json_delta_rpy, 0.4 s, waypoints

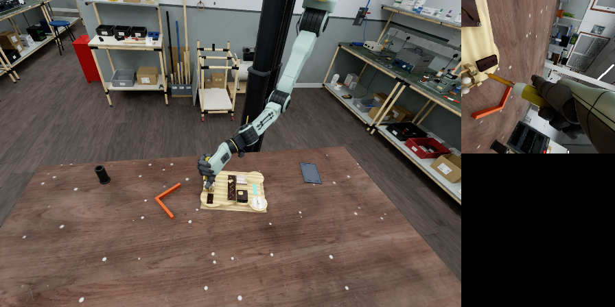R -7 -781 948, -83 -41 -38, 47 -88 -8, 0, tips 80 114 95, 28 41 85, 7 38 70, -16 37 60. Base. Camera 407 -1215 1592, -37 64 -68, 82 57 9

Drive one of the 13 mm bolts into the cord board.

{"arm": {"position": {"x": 1.1, "y": -0.6, "z": -7.5}, "rotation": {"roll": 0.1, "pitch": -0.5, "yaw": 0.0}, "thumb": {"thumb_x": -1.6, "thumb_y": -0.2, "thumb_z": 0.6}, "index": {"index_x": 0.3, "index_y": 0.3, "index_z": -2.6}, "middle": {"middle_x": -0.1, "middle_y": 3.9, "middle_z": -1.1}, "ring": {"ring_x": 0.0, "ring_y": 4.7, "ring_z": -1.6}}}
